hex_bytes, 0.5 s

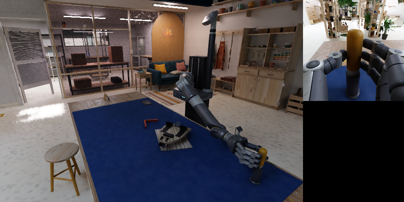R 524 546 679, 40 3 -92, -92 3 -40, 29, tips 0 -26 174, 30 26 178, 0 26 178, -30 26 178. Base. Camera 690, -1 33 94, 100 2 0

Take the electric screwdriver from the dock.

8B27F27D680085C7CEE87800800800800800800800800800800800800800800800
